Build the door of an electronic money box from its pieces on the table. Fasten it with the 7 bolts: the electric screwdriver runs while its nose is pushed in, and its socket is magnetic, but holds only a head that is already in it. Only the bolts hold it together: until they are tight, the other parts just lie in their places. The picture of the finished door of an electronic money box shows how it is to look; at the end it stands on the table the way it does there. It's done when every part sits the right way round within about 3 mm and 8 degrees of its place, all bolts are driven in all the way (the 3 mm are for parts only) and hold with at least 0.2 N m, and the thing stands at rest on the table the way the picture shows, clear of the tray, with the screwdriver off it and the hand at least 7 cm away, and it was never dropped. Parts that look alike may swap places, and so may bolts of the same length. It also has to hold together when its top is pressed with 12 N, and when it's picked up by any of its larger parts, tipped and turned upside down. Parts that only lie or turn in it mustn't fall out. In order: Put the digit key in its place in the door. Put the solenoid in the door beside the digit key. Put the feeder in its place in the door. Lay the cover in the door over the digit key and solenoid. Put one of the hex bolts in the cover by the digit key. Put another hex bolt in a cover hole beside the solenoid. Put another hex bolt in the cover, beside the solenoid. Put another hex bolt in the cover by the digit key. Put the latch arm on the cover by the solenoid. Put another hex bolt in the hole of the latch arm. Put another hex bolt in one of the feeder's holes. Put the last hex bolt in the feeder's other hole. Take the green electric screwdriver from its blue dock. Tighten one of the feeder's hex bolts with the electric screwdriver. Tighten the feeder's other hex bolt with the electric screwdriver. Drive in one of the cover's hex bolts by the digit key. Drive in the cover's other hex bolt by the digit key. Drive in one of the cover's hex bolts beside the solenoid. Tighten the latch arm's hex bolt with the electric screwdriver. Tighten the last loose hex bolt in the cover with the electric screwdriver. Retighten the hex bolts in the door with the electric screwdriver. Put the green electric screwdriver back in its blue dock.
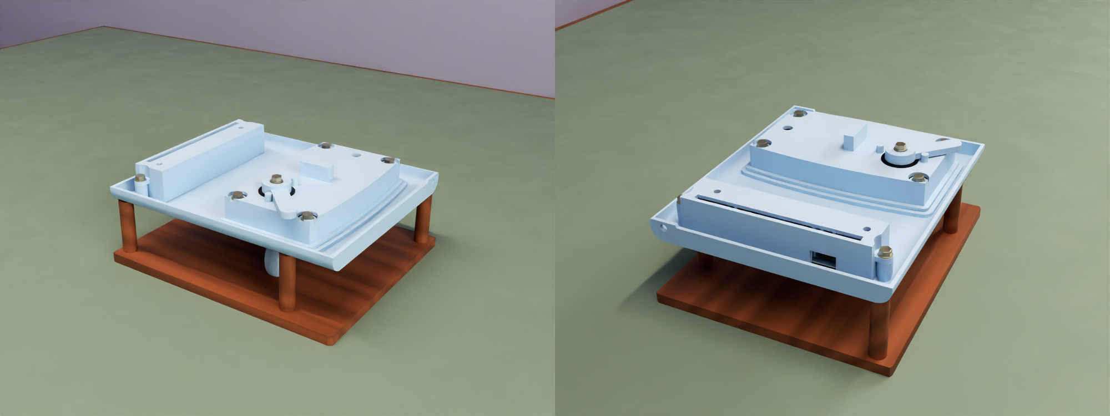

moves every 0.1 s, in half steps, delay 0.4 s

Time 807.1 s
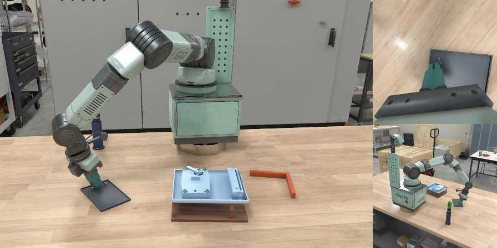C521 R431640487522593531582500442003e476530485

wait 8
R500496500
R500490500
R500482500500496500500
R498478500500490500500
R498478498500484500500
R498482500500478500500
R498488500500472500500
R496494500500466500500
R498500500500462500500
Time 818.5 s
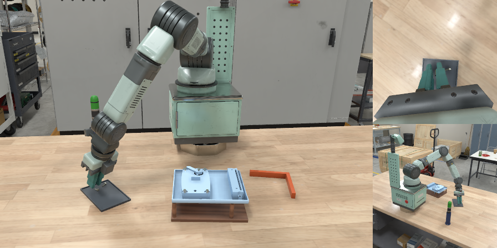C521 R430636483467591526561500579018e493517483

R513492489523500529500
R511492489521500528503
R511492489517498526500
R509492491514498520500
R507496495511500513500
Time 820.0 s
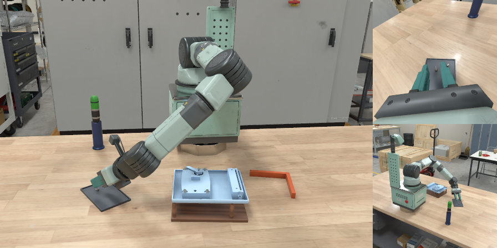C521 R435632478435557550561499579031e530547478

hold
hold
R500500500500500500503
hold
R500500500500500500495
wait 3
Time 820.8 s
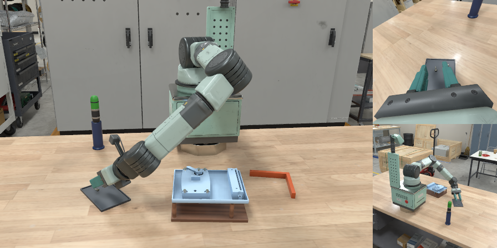C521 R435632479435557550561499579038e530547478

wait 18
R500500500500500500503
R500504500
R498506502500500500491
R496508504
R494510503500502500486
R496512504
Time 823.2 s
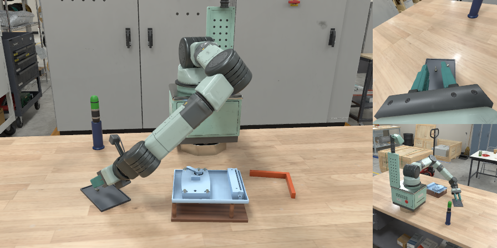C521 R435632479435557550561499579036e530547478

R496512504500500500496
R496512502
R496512502498500500497
R496510504
R496510504
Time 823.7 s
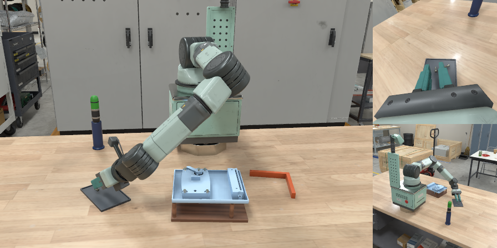C521 R434634479436557551562499579022e528549478

R498510502
R500510500
R500508500
R498506502
R498506502
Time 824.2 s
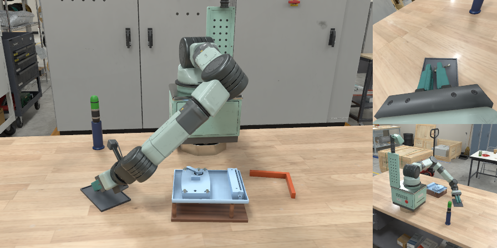C521 R433637480436558550562500579015e527550478

R498506502
R500500500
hold
hold
hold
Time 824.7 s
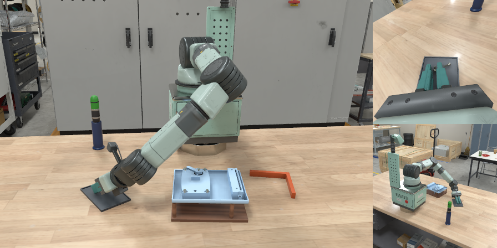C521 R433639480436558550562500579015e527552478

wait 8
R500498500
hold
R500498500
R500498500
hold
R500498500500500500494
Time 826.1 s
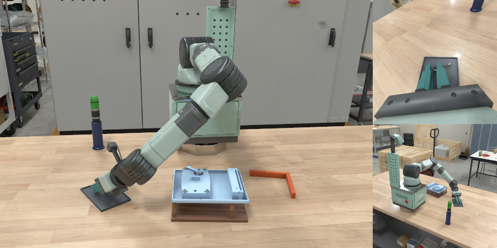C521 R433638480436558550562500579015e527552478

hold
hold
R500500500500500500497
hold
hold
hold
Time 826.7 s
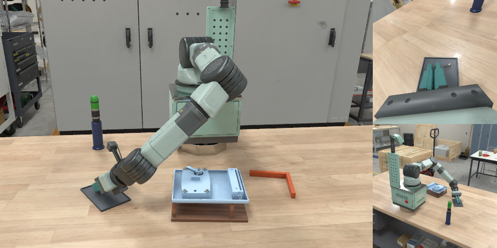C521 R433638480436558550562500579008e527551478

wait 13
R500498500
R500492500
R504482498500498500500
R509472495498494498500
R517464492497490494500
R525460489495484491500
R536458482493478489500
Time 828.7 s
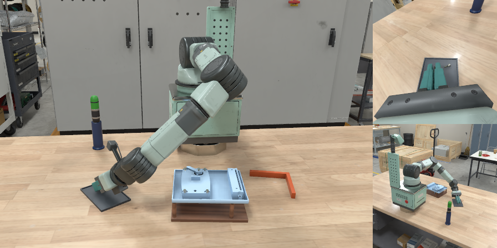C521 R433637480436558550561500579007e527551478

R543462477492472485500
R551464473492470483500
R555464474492468481500
R555464478494468481500
R552464482494466479500
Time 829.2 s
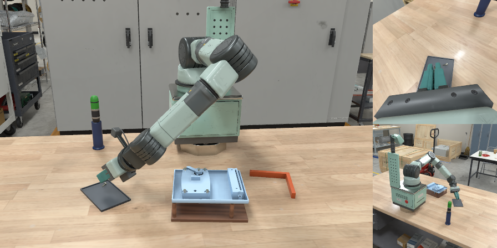C521 R439627477434564539550500586007e533538479

R554468482494466479500
R553472478496468479500
R557476474498468480500
R555480474498468480500
R557484472500466478500
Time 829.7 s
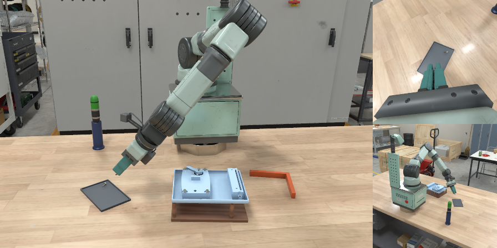C521 R453618471438577515523499597007e539515486

R557488474502466478500
R557490476502468480500
R557488478502468480500
R557488480504466478500
R558488482506466479500
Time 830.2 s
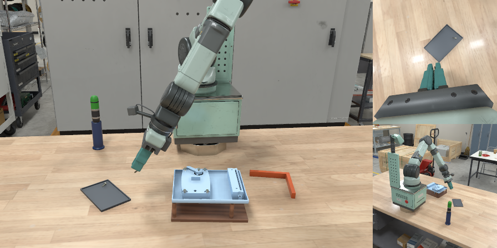C521 R467613465451587497493499600007e534496495

R560492480506468481500
R559496478508468481500e455482511
R557498480510466481500
R556500482510466481500
R556502482510468481500
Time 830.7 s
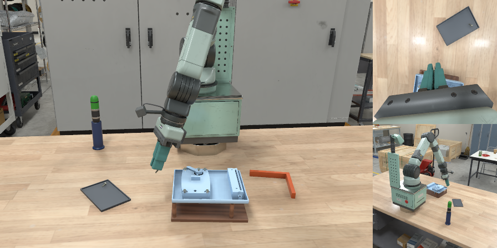C521 R482610459470595489464499593007e522485501

R556504484512468483500
R554506486514468483500
R554506486516466486500
R554506484516466486500
R556506484516466486500
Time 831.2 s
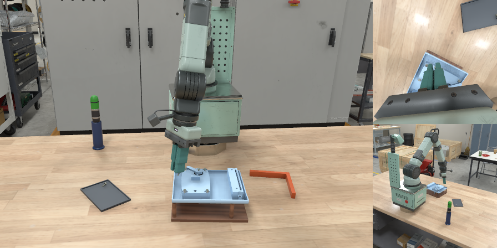C521 R497610454489599491438500579007e511482503

R556506486516468486500
R556506488517468488500
R553508490517468490500
R553510490519466492500e513540469
R554510488519468492500
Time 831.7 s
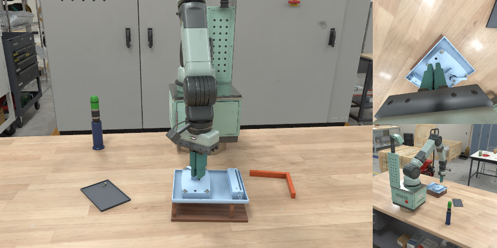C521 R511611450502600504417500556007e503488499

R554510488519468494500
R554508488519468494500
R549508491519468496500
R543506493519472496500
R535506492514476498500
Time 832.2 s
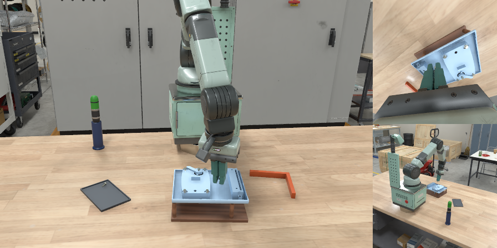C521 R525613447507598521405500530007e504497491

R527504493510482499500
R519504494508488501500
R510504497504492500500
hold
R502500500
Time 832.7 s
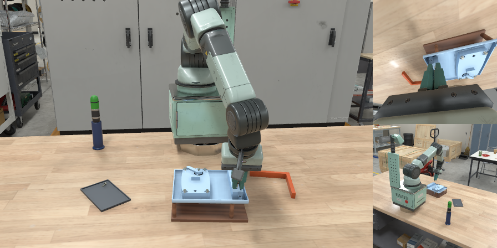C521 R536615445502593537400500505007e510510484

hold
hold
hold
hold
hold
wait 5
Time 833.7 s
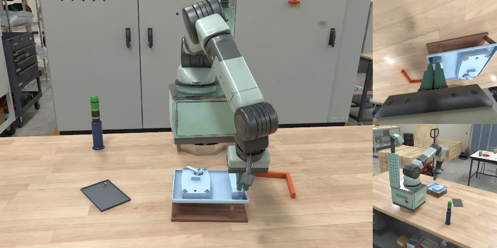C521 R538615444500592539400500500007e513514483

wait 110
R498506500
R498514500
R498522498
R498526498502502500500
R498522498
R500512498
hold
hold
hold
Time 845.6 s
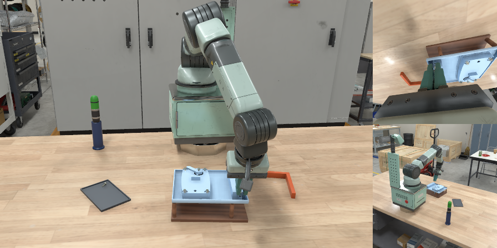C521 R538619444500592540400500501007e513517481

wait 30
R500502500
R500506500
R500508500
R500510498
R500512500
R500508500
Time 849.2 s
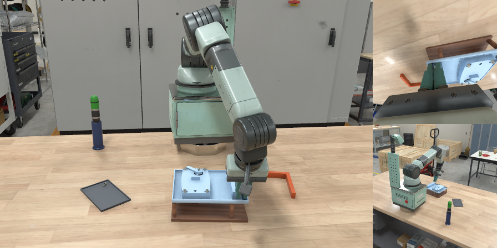C521 R538621444500592540400500501007e513518481

R500506500
hold
hold
hold
hold
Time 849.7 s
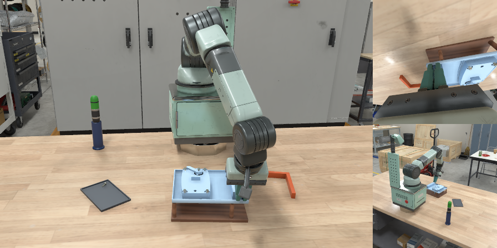C521 R538623444500592540400500501007e513520480

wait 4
R500502498
hold
R502502498
hold
R502504504
hold
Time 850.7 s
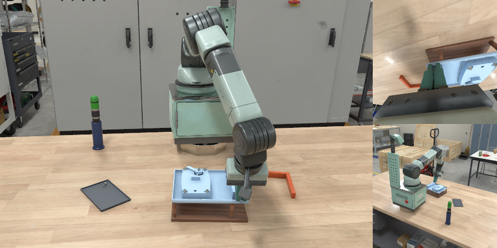C521 R538623444500591540400500501007e513520480

R500500500
hold
hold
hold
hold
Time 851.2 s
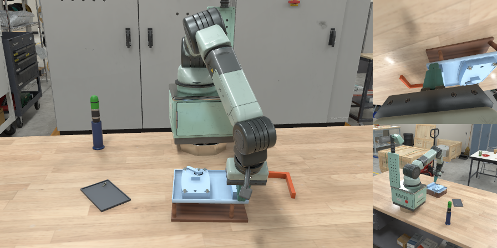C521 R538623444500592540400500501000e513520480

hold
hold
hold
hold
hold
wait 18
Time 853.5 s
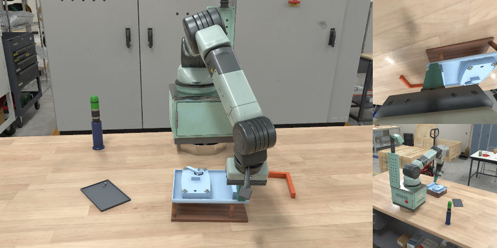C521 R538623443500592540400500501000e513520480

hold
hold
hold
hold
hold
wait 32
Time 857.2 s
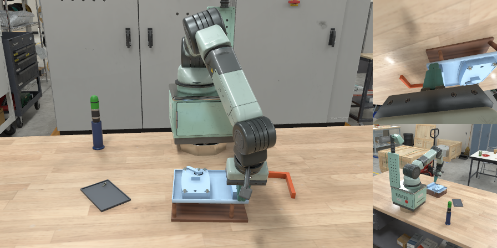C521 R538623443500592540400500501000e513520480

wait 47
R500500500500500500520
hold
hold
hold
hold
R500496500
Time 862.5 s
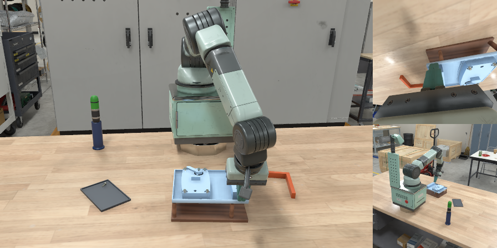C521 R538623443500592540400500501000e513520480

R500490500500500500505
R500484500
R500480500500500500504
R500480498
R500482498
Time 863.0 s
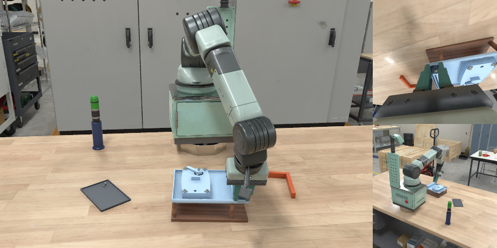C521 R538622443500592540400500501020e513520480

R500486500
R500492502
hold
R500498500500500500504
hold
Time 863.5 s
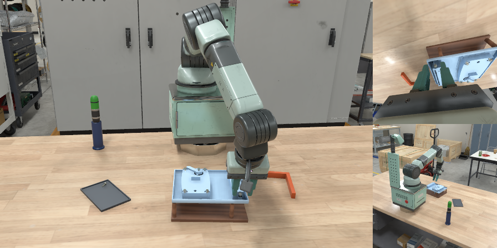C521 R538618443500592540400500501029e513517481

R500500498
R500500498500500500497
hold
hold
hold
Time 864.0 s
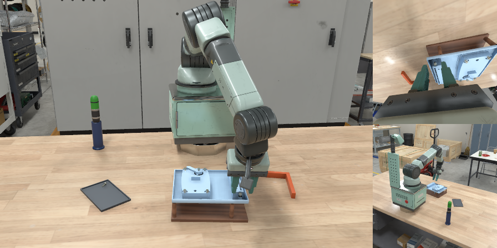C521 R538617444500592540400500501033e513516482

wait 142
R498500502
R489498505
R477496510498502500500
R460492516494506501500
R443490522494508501500
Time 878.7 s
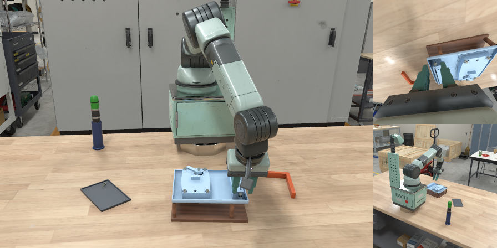C521 R538617443500592540400500501030e513516482

R425486528492510501500
R412486533490510499500
R406486536490512501500
R401488537490512501500
R399490541488512501500e427456544
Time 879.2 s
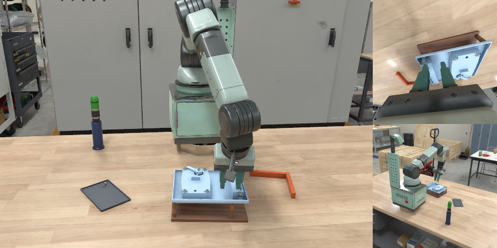C521 R529615447501593537400499505030e507510484

R401492541488512501500
R401496539490512503500e423472546
R397500537490512503504
R400506535490512503500e429486545
R404510536490512503500
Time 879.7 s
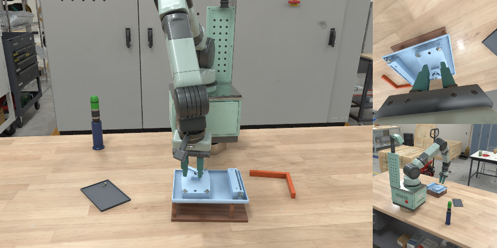C521 R504612457504596526401500516030e491497494

R403518538490512503500e437496543
R405524538490512503500e433504543
R405530538490512503500
R407536538490512503500e438518537
R409544540489512505503e438524535
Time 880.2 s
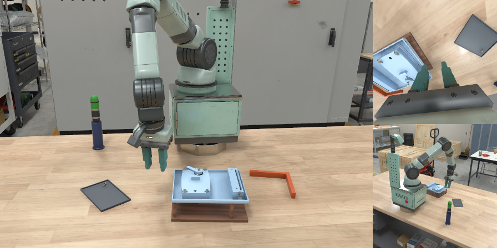C521 R478613467504598517404500526034e473492506

R413552541491512505500
R420556533492510503500
R421556528492508503495e449540521
R435548523494508503500
R450538519494506503500e468530517
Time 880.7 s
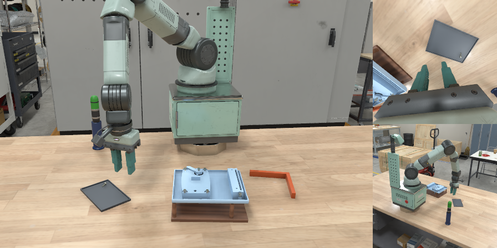C521 R452624478503600507407500538037e454497517

R466526514496504504500
R477516510498504502500
R488506503
hold
hold
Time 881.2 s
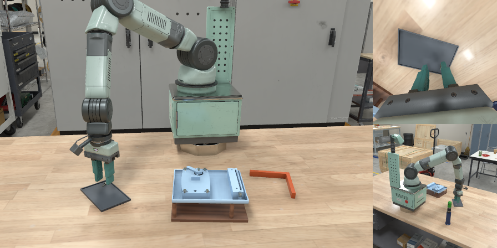C521 R438635483501600501410500543032e445504521

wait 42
R500500500500500500496
R500502502
R500504502500502500493
R500508500500504500493
R498510498500504500493
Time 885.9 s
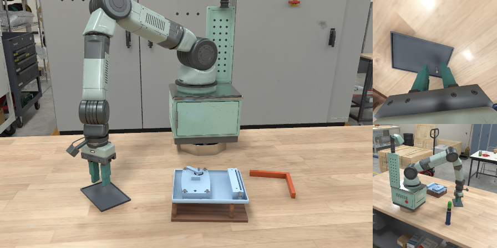C521 R435636484500600500410500544032e444506522

R498512500500504500493
R498510500500504500493
R498510500
R498510500
R498510502
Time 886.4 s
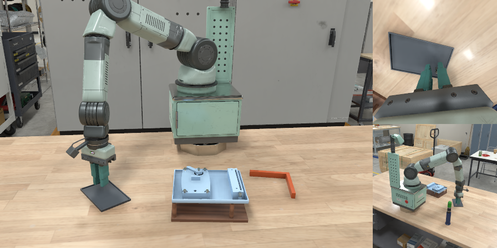C521 R435638484500600500411500546018e443507521

R500508502
R500506502
R502506500
R500504500
R500504502
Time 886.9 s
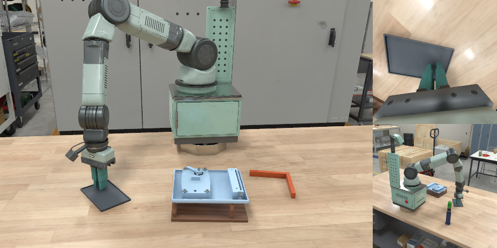C521 R435640484500600500412500548011e443509520

R500500500
hold
hold
hold
hold
hold
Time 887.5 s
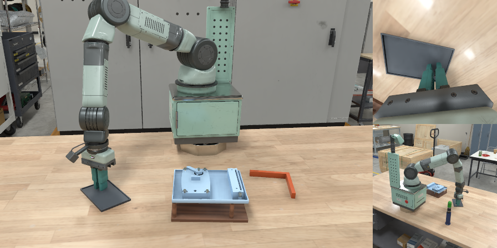C521 R435641484500600500412500548011e443510520

R500500500500500500496
hold
hold
hold
R500500500500500500497
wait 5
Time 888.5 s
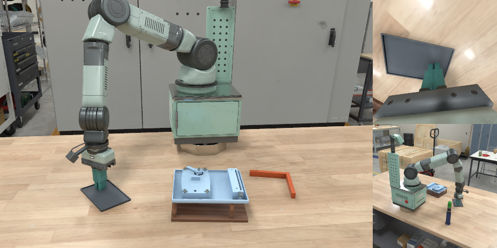C521 R435641484500600500412500548003e443510520

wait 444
R500496500
R500492500
R500486500500504500500
R500480500500508500500
R500478500500514500500
R500480500500518500500
R500486500500526500500
R498492498500532500500
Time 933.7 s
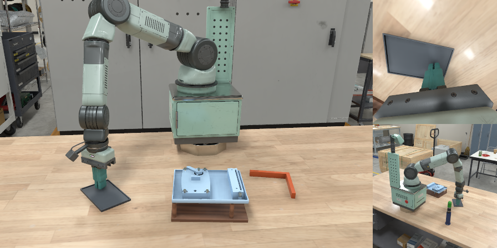C521 R435640484500600500412500548003e443509521

R498498496500536500500
R501500494500538500500
R503502494500538502500
R500504496500538502500
R500504496500538500500
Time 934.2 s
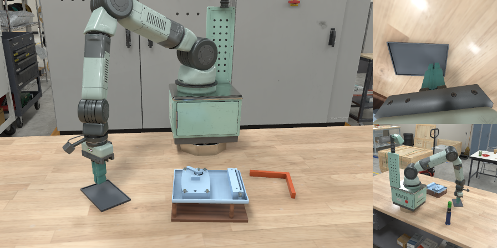C521 R435636484500600500423500564003e445505521

R498502498500540500500
R500502496500540500500
R500502496500538500500
R500502496500538500500
R500502496500538500500
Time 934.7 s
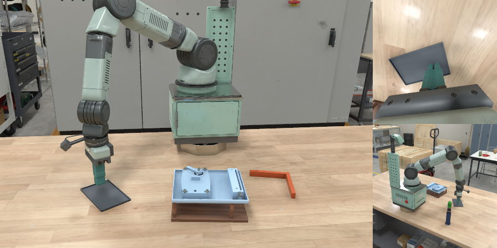C521 R435636483500600500450500586003e448505518

R500502498500538500500
R500502498500538500500
R500502496500538500500
R500502496500538500500
R500502496500538500500
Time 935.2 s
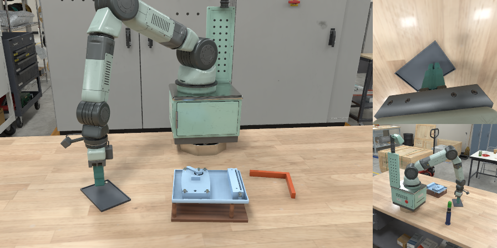C521 R435637482500600500483500598003e450505515

R500502496500538500500
R500502496500538500500
R498502498502540500500
R498500498502538500500
R500500498500536500500
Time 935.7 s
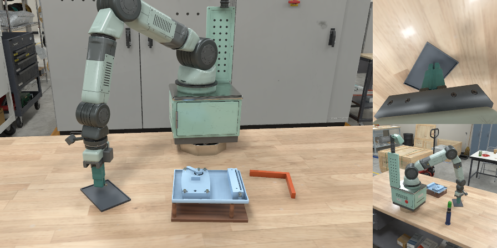C521 R435637481500600500517500599003e452505512

R498504498500530500500
R500508496500526500500
R500510496500518500500
R500512498500512500500
R500512500500508500500
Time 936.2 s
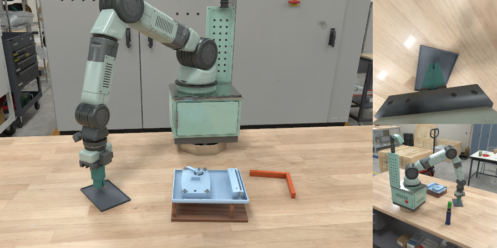C521 R435637480500600500549500587003e455505509

R502510500
R502508500
hold
hold
R498500500
